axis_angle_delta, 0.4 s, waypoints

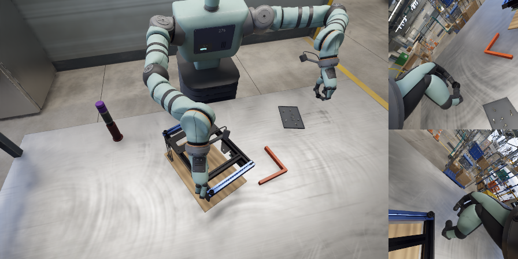R 758 -202 193, 0 0 -100, 97 -26 0, 17, tips 14 19 91, 14 60 91, 5 36 62. L 509 326 208, 0 0 -100, -100 0 0, 5, tips 15 -25 91, 15 -49 92, 6 -37 58. Base. Camera 993 -254 744, -63 10 -77, 20 98 -4

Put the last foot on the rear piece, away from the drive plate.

right position: 0.0 0.3 0.1; rotation: -1.00 -0.03 0.09 0.2; thumb: 0.0 0.1 0.0; index: 0.0 0.0 0.0; middle: -0.1 0.0 0.0
left position: 0.0 0.3 -0.1; rotation: -1.00 -0.06 -0.05 0.2; gripper: 0.2; thumb: 0.0 -0.3 -0.1; index: 0.1 0.2 -0.1; middle: 0.0 0.0 0.1
base: 0.0 -1.5 0.0
